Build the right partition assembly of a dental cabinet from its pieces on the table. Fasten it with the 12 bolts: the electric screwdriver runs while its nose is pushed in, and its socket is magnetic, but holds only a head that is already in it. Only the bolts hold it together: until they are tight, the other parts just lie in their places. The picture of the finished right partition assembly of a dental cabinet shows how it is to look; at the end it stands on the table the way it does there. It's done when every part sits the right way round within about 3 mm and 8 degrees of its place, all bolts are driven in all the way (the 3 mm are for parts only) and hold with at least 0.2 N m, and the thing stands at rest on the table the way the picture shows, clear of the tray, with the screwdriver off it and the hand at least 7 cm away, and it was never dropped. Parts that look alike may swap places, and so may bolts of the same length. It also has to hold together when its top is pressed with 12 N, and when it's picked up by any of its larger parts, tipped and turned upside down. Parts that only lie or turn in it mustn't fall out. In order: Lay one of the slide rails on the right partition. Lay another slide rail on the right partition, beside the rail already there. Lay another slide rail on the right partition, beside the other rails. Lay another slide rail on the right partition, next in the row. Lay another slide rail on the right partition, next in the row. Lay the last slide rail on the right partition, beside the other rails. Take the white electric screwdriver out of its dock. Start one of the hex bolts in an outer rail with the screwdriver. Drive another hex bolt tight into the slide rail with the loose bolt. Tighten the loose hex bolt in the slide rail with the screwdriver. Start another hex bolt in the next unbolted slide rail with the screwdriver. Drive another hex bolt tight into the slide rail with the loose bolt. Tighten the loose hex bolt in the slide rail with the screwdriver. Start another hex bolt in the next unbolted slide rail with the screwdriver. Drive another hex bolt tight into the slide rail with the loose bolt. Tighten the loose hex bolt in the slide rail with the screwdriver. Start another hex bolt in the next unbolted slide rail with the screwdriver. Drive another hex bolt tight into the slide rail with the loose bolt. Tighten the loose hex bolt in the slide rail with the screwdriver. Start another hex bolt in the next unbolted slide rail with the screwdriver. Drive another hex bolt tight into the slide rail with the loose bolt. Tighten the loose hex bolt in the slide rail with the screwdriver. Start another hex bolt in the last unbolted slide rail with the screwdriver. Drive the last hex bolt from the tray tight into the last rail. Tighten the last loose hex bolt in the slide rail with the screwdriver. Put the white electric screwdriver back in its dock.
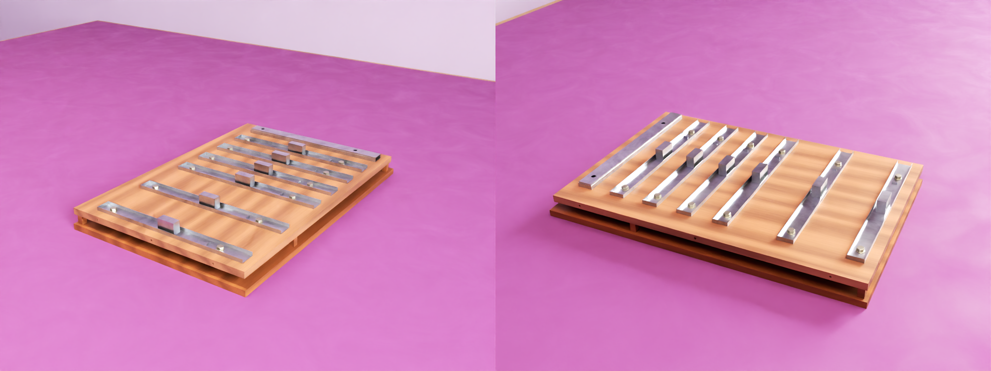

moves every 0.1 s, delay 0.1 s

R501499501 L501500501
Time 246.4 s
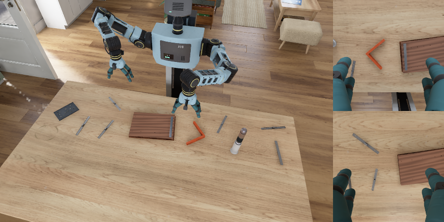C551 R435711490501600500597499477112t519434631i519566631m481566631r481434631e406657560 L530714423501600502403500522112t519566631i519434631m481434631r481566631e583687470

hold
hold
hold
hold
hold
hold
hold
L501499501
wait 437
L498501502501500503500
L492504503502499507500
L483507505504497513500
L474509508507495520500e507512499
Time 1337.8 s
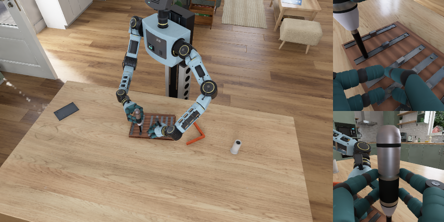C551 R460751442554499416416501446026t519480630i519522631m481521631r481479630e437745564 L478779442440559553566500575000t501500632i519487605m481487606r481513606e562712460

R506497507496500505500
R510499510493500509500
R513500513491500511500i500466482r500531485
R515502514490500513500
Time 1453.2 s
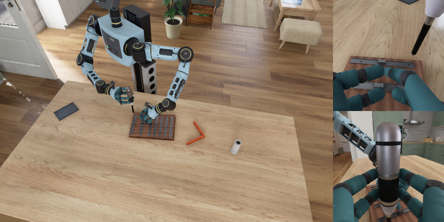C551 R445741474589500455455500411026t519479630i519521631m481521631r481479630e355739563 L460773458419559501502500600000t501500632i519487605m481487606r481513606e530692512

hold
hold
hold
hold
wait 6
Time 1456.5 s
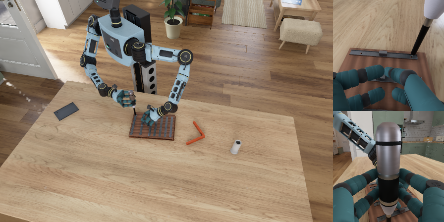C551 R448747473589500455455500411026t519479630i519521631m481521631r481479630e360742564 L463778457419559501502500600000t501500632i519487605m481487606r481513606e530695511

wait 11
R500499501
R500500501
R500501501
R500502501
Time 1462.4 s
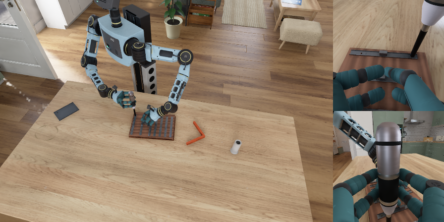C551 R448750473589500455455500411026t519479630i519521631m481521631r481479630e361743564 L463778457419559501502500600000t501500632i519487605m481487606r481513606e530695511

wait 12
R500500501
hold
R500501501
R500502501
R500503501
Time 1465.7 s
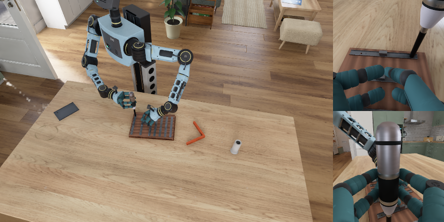C551 R448751473589500455455500411026t519479630i519521631m481521631r481479630e362743564 L463778458419559501502500600000t501500632i519487605m481487606r481513606e530695511

hold
R499500501
R499498501
hold
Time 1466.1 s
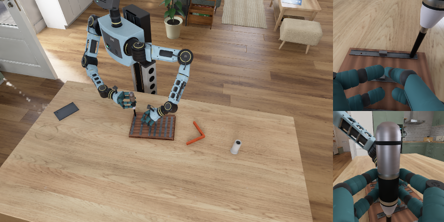C551 R448750473589500455455500411026t519479630i519521631m481521631r481479630e362743564 L463778458419559501501500600000t501500632i519487605m481487606r481513606e530695511

hold
hold
R500499501
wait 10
R501499504498500501500
R503499508495500503500
R506499512491500505500
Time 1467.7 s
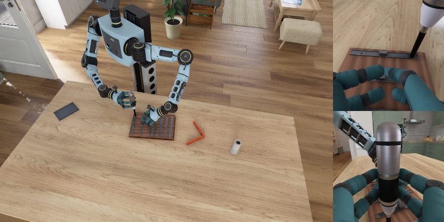C551 R448750473589500455455499411026t519479630i519521631m481521631r481479630e362743564 L463778457419559501501500600000t501500632i519487605m481487606r481513606e530695511

R509500516488500507500
R510501518486500508500
R510502519485500509500
R511503519485500509500e497503507
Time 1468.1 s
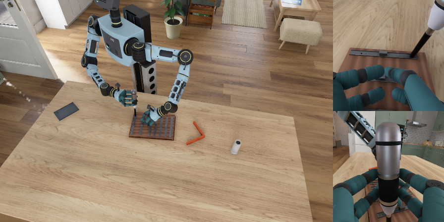C551 R451750478589501455455485412026t519479630i519521631m481521631r481479630e361745567 L463778457419559501502500600000t501500632i519487605m481487606r481513606e530695511

R511504519485500509500
R510504518486499508500
R509504516488499507500
R507500513491500505500
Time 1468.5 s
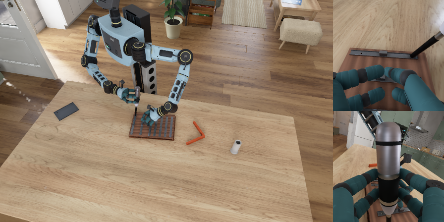C551 R454752484589503454458466416026t519479630i519521631m481521631r481479630e360746570 L463778457419559501502500600000t501500632i519487605m481487606r481513606e530695511

R505494510495500503500
R503487507
R502482506
R502483505
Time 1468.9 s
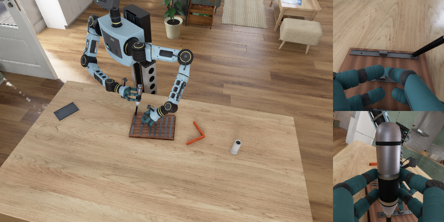C551 R456751487589503454460458419026t519479630i519521631m481521631r481479630e358746570 L463778458419559501502500600000t501500632i519487605m481487606r481513606e530695511

R501489504
hold
hold
hold
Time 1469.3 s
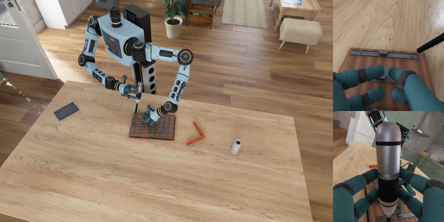C551 R457747488589504454460458419026t519479630i519521631m481521631r481479630e355744569 L463778457419559501502500600000t501500632i519487605m481487606r481513606e530695511

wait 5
R500498501
R500493501
R500487501
R500482501e489486488
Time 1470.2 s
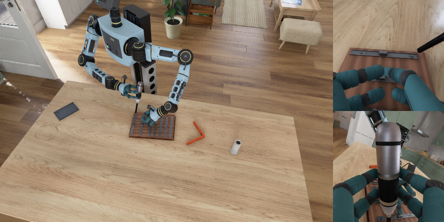C551 R457746488589503454460458419026t519479630i519521631m481521631r481479630e355743568 L463778458419559501502500600000t501500632i519487605m481487606r481513606e530695511

R500481501499500500500
R500486501t500519493
hold
hold
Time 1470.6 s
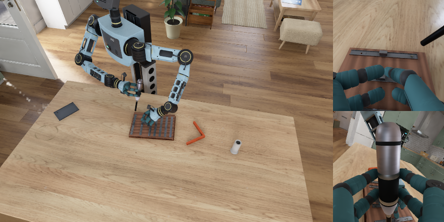C551 R457741488589503454460458419026t519479630i519521631m481521631r481479630e352739565 L463778457419559501501500600000t501500632i519487605m481487606r481513606e530695511

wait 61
Rr500531485
hold
hold
hold
hold
hold
Rm500468484
hold
hold
hold
hold
hold
hold
hold
R498497502500499501500 L500497501
R496495504499498501500 L500492501
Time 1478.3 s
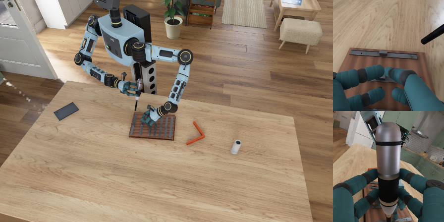C551 R457741488589503454460457419026t519479630i519521631m481521631r481479630e352739565 L463778457419559501502500600000t501500632i519487605m481487606r481513606e530695511

R489496508497495503500 L496489498500501498500
R481499513495492506500 L490489492500502497500
R470503517493489508500e481497513 L480491483499504494500
R461505519492488509500 L468495474499506490500
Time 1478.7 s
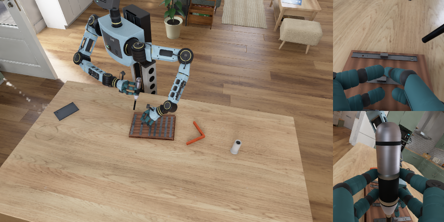C551 R454740490591505458465454418026t519479630i519521631m481521631r481479630e349738566 L462776456420560502502500600000t501500632i519487605m481487606r481513606e530693510

R455507521492487509500 L455497470499508487500
R451508521493487509500 L446498471499509486500
R450508521493488508500 L439498476499509486500
R450508520493488508500e478493519 L436498482498509487500
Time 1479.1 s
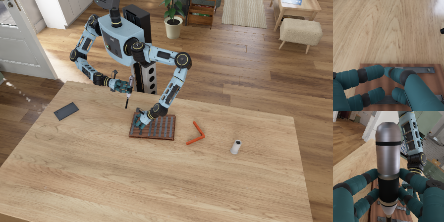C551 R440742497595512471482444419026t519479630i519521631m481521631r481479630e341737573 L449775447429570508511499599000t501500632i519487605m481487606r481513606e525690493

R451508520493489507500 L434498488498509487500
R450508519494489507500 L433499494498509487500
R450508519494490507500 L432500498498508487500
R449508518495490507500e482488515 L432500501498508487500
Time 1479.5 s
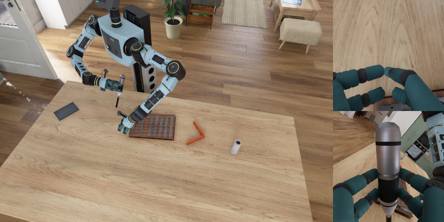C551 R424746503596518481497437422026t519479630i519521631m481521631r481479630e334735580 L428775442443580515522498597000t501500632i519487605m481487606r481513606e514691475

R449509518495490507500 L433500506498507488500
R449509517495490507500 L434499509498507488500
R450509517494490507500 L434500513498507488500e436511468
R450509517494490507500 L435500516498508488500
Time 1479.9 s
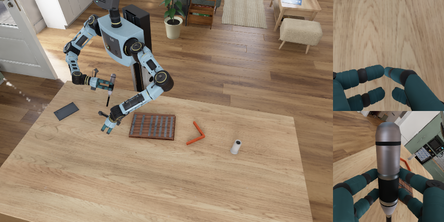C551 R407749509596525490510433426026t519479630i519521631m481521631r481479630e328731585 L406776443457588519531495595000t501500632i519487605m481487606r481513606e497697461

R449509517494491506500 L436501519498508488500
R449510517495491506500 L438501523498508488500
R449511516495490507500e489488505 L439501527498508488500e423504491
R449511516495490507500 L441501530498508488500
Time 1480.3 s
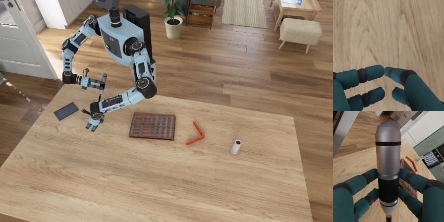C551 R390753515595532498523430433026t519479630i519521631m481521631r481479630e325728590 L384777449471593521539491592000t501500632i519487605m481487606r481513606e473700453

R449511516494490508500 L443501534498508488500
R450511516494490508500 L444501538498508487500
R450512516494489508500 L447501542499509487500
R450513516494489508500 L451502545499509487500e423503531
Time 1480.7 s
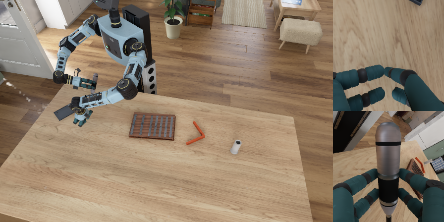C551 R373757520591540506536428441026t519479630i519521631m481521631r481479630e322724591 L365778459488597522546486588000t501500632i519487605m481487606r481513606e447701454

R452515515494488508500 L456502549499509487500
R454515515493488509500 L461502553498509487500
R460515514493489509500 L469502552498509488500
R468513511494490508500 L478502545498508490500
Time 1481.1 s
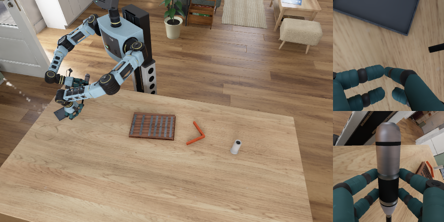C551 R357762525586548514549428451026t519479630i519521631m481521631r481479630e320721590 L350780475506597522552478583000t501500632i519487605m481487606r481513606e423703465

R479509508496492506500 L486501533499505493500
R489505504 L494500519
hold
hold
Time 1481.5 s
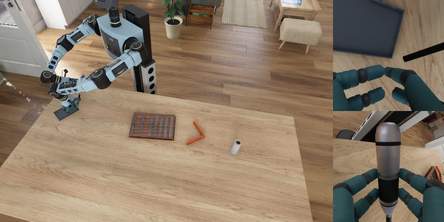C551 R348766528581555519558429460026t519479630i519521631m481521631r481479630e320720589 L344780487517597520555474579000t501500632i519487605m481487606r481513606e411705477

hold
hold
hold
hold
B505497500
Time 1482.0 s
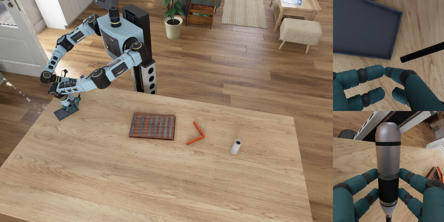C551 R348766528581555520558429461026t519479630i519521631m481521631r481479630e320720589 L344780487517597520555474579000t501500632i519487605m481487606r481513606e411705477

B516491500
B528484500
B537479500
B542476500
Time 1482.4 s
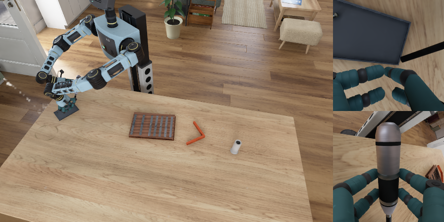C551 R339766526581556520559429461026t519479630i519521631m481521631r481479630e313720587 L335780485517597520555474579000t501500632i519487605m481487606r481513606e403705476

L500500501 B542476500
B536478500
B527484500
B516491500
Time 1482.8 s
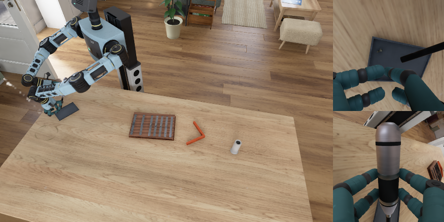C551 R318767521581555520558429461026t519479630i519521631m481521631r481479630e293720582 L314781480517596520555474579000t501500632i519487605m481487606r481513606e383705470

hold
hold
hold
hold
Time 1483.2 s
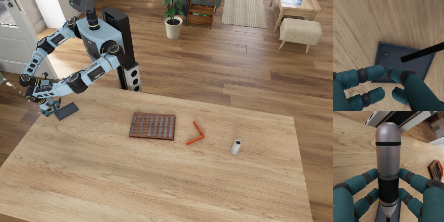C551 R317766520581556520559429461026t519479630i519521631m481521631r481479630e288720582 L312780479517597520555474579000t501500632i519487605m481487606r481513606e379705469

hold
hold
hold
hold
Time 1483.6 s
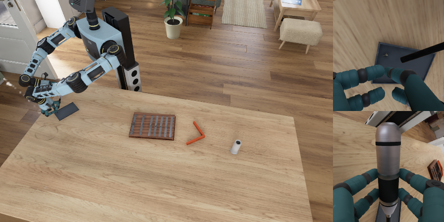C551 R316766520581555520558429461026t519479630i519521631m481521631r481479630e289720581 L312781479517597520555474579000t501500632i519487605m481487606r481513606e379705469

hold
hold
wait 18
L501500500
R497501501 L498506501
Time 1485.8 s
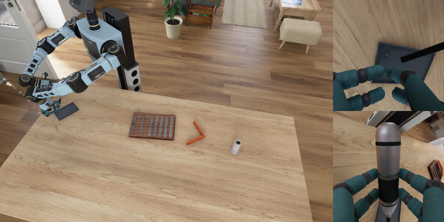C551 R316766520581555520558429461026t519479630i519521631m481521631r481479630e289720581 L312780479517597520555474579000t501500632i519487605m481487606r481513606e379705469

R493503502500501501500 L494512502
R493505502 L493515502
R496506502 L495515502
R499507501 L498512501
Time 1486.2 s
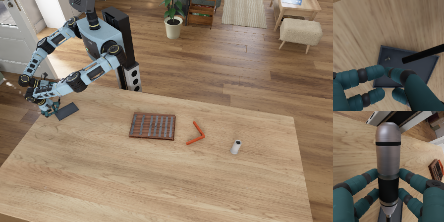C551 R314768521581556519559429460026t519479630i519521631m481521631r481479630e289720581 L310784480517596520555474579000t501500632i519487605m481487606r481513606e377707473

R501506500 L501509500
R502504500 L502506500
R502502500 L502504500
R501501501
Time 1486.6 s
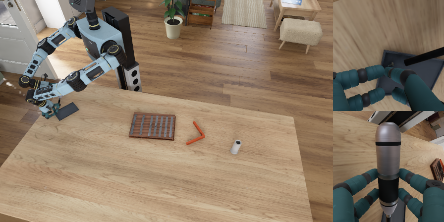C551 R314770521581556519559429460026t519479630i519521631m481521631r481479630e289721581 L309787480517596520555474579000t501500632i519487605m481487606r481513606e375709477

hold
hold
L502499501
hold
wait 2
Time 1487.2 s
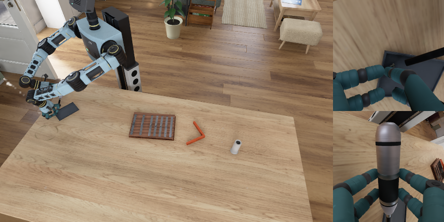C551 R314771521581556519559429460026t519479630i519521631m481521631r481479630e289721581 L309788480517597520555474579000t501500632i519487605m481487606r481513606e375710477

L502499501
R502498502 L502499503
R502498504 L503499504
R502499505 L503499505
R502499506 L503499506
R502499506 L503499506
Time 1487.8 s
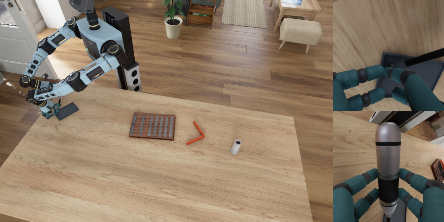C551 R314771522581556519559429460026t519479630i519521631m481521631r481479630e289721582 L309788481517597520555474579000t501500632i519487605m481487606r481513606e375710477

R502498505 L503499506
R501498505 L503499505
R501498505 L502499505
R501498505 L502498504
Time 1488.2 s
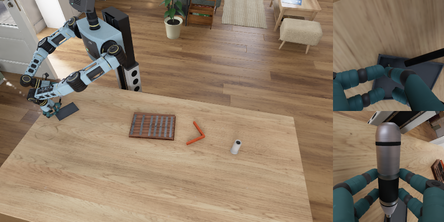C551 R314770523580556519559429460026t519479630i519521631m481521631r481479630e289721584 L310788483517597520555474579000t501500632i519487605m481487606r481513606e376710476

R502496504500500499500 L502496504
R501493501 L502493501
R501489497 L502490497
R500484493 L502484493
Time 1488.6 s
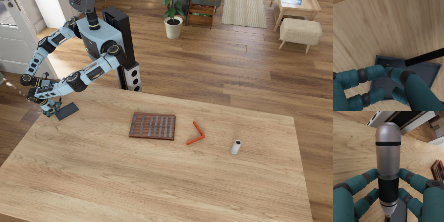C551 R314770525581556519558429460026t519479630i519521631m481521631r481479630e288721585 L310787484517597520555474579000t501500632i519487605m481487606r481513606e376709475

R501482491 L502483492
L502487494
R501492497
hold
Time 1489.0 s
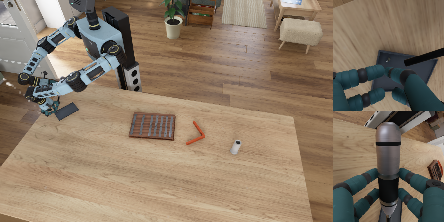C551 R314765522581555519558429460026t519479630i519521631m481521631r481479630e288720584 L310783481517597520555474579000t501500632i519487605m481487606r481513606e377707473

hold
R501499500
hold
hold
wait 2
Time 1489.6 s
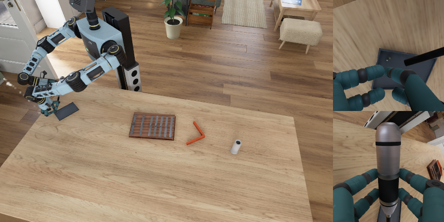C551 R314765522581555519558429460026t519479630i519521631m481521631r481479630e288720583 L310782481517597520555474579000t501500632i519487605m481487606r481513606e377707473

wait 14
R501499501500499502500 L502498501
R499499501499495507500 L502494501501500501500
R496500501498490513500 L502490500502500502500
R493500501498484520500 L502486500502500504500
R491501501497479525500 L503483499503500505500
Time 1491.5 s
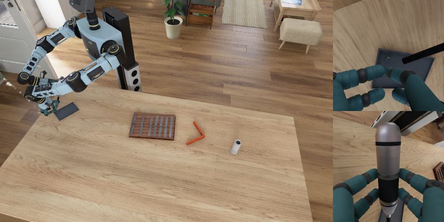C551 R313765523574563524567434465026t519479630i519521631m481521631r481479630e288719583 L309780481516597521556474579000t501500632i519487605m481487606r481513606e377706472

R489501501497476528500e497480483 L504480500505501506500e513490482
R488500500496475530500 L504480499507501508500
R487499499496474530500 L504485499508501510500
R487498498496474531500e498474483 L504494499509500512500
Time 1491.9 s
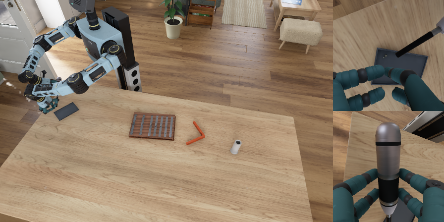C551 R308767523543583537590458489026t519479630i519521631m481521631r481479630e286713578 L310774481509596526558474577000t501500632i519487605m481487606r481513606e382703466

R488498497497474531500 L504506499509500512500
R489497497497474530500 L504514500509500510500
R490497497497475530500e501479485 L504518500507500508500
R491496496496476528500e502475484 L503518500505500506500
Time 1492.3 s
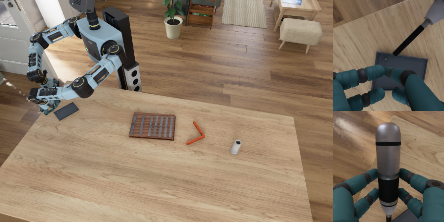C551 R303767522500592540598492518026t519479630i519521631m481521631r481479630e286706574 L310776481497593535562474574000t501500632i519487605m481487606r481513606e389705460

R493496497497480524500 L502515500503500505500
R495496497498484518500 L502511500502500503500
L501507501
R500498499499495505500 L501503501
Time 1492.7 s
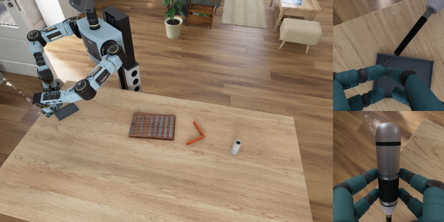C551 R299766521468589534590518539026t519479630i519521631m481521631r481479630e287699569 L311781481492592539563474573000t501500632i519487605m481487606r481513606e391709459

hold
hold
R501498501
hold
hold
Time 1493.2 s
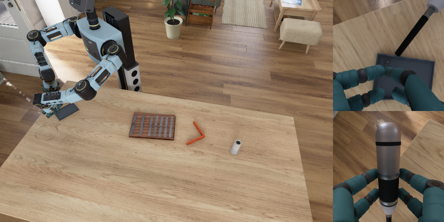C551 R299766521465588532589520542026t519479630i519521631m481521631r481479630e287698569 L310782481492592539563474573000t501500632i519487605m481487606r481513606e391710459

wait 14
R501499500
R503504499500501500500 L501506500
R504511496500502500500 L501514500
R505515495 L501517500
R503514496 L501516501
